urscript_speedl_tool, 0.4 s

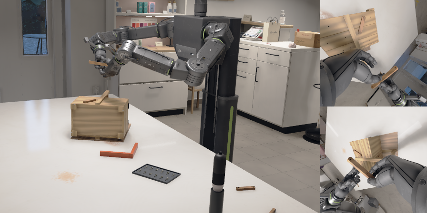R -252 323 1936, 50 0 -87, -21 97 -12, 8, tips 13 28 105, 20 49 105, 6 49 106, -8 36 47, -18 35 43. L -242 317 1854, -48 1 88, 22 -97 13, 30, tips 13 -18 105, 20 -60 105, 6 -60 105, -9 -34 55, -18 -33 50. Base. Camera 622, 1 26 97, 100 -4 0

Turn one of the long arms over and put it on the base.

speedl(in_tool([0.001, 0.001, -0.002, 0.00, 0.00, 0.00]), a=5) # right
rq_move(255) # right
set_thumb([0.003, 0.000, 0.000]) # right
set_index([0.000, 0.000, 0.000]) # right
set_middle([0.000, 0.000, 0.000]) # right
set_ring([0.000, 0.000, 0.000]) # right
set_little([0.000, 0.000, 0.000]) # right
speedl(in_tool([0.001, 0.000, -0.002, 0.00, 0.00, 0.00]), a=5) # left
rq_move(163) # left
set_thumb([0.000, 0.000, 0.000]) # left
set_index([0.000, 0.000, 0.000]) # left
set_middle([0.000, 0.000, 0.000]) # left
set_ring([0.000, 0.000, 0.000]) # left
set_little([0.000, 0.000, 0.000]) # left
set_base([0.000, 0.000, 0.000])
